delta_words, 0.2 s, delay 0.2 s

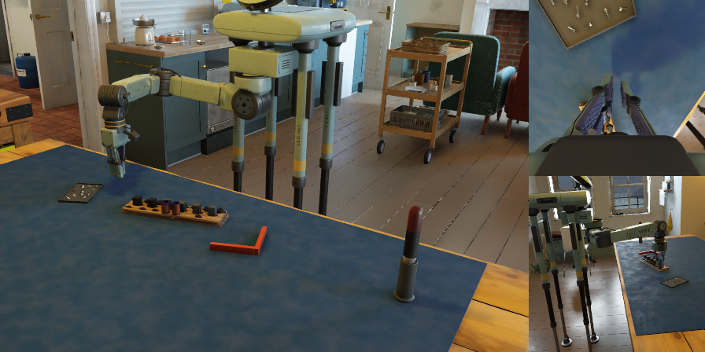R -456 618 1570, 0 100 0, 44 0 90, 12. Base. Camera 707, 1 37 93, 100 -2 0

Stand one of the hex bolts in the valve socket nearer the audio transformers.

R left 25 down 1 away 3 cw 35
